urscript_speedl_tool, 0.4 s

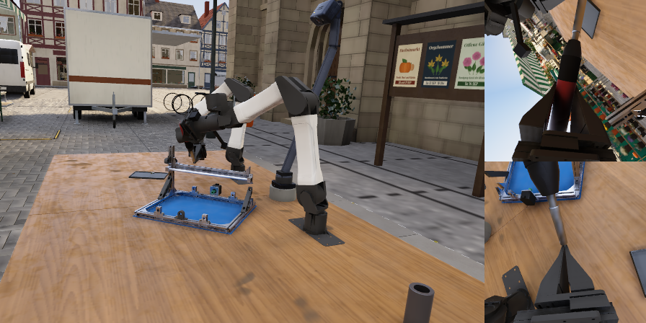R -179 315 1426, 7 73 -68, -99 12 2, 2. L -196 201 1321, -82 22 53, -29 63 -72, 31. Camera 408, 1 21 98, 100 -5 0

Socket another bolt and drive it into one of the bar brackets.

speedl(in_tool([0.000, 0.000, 0.000, 0.00, 0.00, 0.00]), a=5) # right
rq_move(209) # right
speedl(in_tool([0.002, 0.001, 0.000, -0.01, 0.01, 0.00]), a=5) # left
rq_move(184) # left
